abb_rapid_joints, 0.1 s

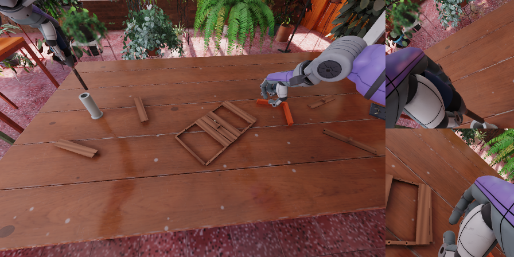R joints 125 68 -102 102 72 -48 29, 572 -301 134, 0 0 -100, 98 21 0, 4, tips 17 33 106, 18 61 108, 6 43 74, -10 40 66. L joints 116 39 -55 55 54 -81 21, 703 356 262, -5 1 -100, -97 -22 4, 27, tips 15 -27 124, 20 -69 125, 4 -69 124, -12 -68 122. Torso joints 366. Base. Head -5 50. Camera 182 -6 480, 64 -5 -77, -8 -100 0
T_ROB_R: MoveAbsJ [124.7,68.4,-101.9,102.1,72.2,-47.6,29.3], vmax, fine, tool0;
T_ROB_R: g_MoveTo 4.2;
T_ROB_R: Set_thumb [17.4,32.9,106.4];
T_ROB_R: Set_index [18.1,60.9,107.6];
T_ROB_R: Set_middle [6.0,43.3,73.8];
T_ROB_R: Set_ring [-10.0,40.3,66.1];
T_ROB_L: MoveAbsJ [115.6,38.7,-55.0,55.2,53.5,-81.1,21.1], vmax, fine, tool0;
T_ROB_L: g_MoveTo 27.5;
T_ROB_L: Set_thumb [15.0,-26.6,123.8];
T_ROB_L: Set_index [20.4,-69.2,124.6];
T_ROB_L: Set_middle [4.0,-68.9,124.1];
T_ROB_L: Set_ring [-12.2,-67.7,121.6];
Set_torso [365.8];
Set_base [0.0,0.0,0.0];
Set_head [-4.8,50.0];

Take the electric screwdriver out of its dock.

T_ROB_R: MoveAbsJ [124.7,68.4,-101.9,102.1,72.3,-47.6,29.3], vmax, fine, tool0;
T_ROB_R: Set_thumb [18.1,32.5,106.5];
T_ROB_R: Set_index [18.3,61.3,107.6];
T_ROB_R: Set_middle [5.8,43.7,73.7];
T_ROB_R: Set_ring [-10.0,40.2,65.5];
T_ROB_L: MoveAbsJ [116.7,38.2,-55.2,51.7,52.1,-80.7,20.5], vmax, fine, tool0;
T_ROB_L: g_MoveTo 12.6;
T_ROB_L: Set_thumb [18.0,-52.6,114.7];
T_ROB_L: Set_index [19.9,-53.3,119.7];
T_ROB_L: Set_middle [4.2,-63.4,122.1];
T_ROB_L: Set_ring [-12.3,-68.5,121.6];
Set_head [-4.9,50.0];
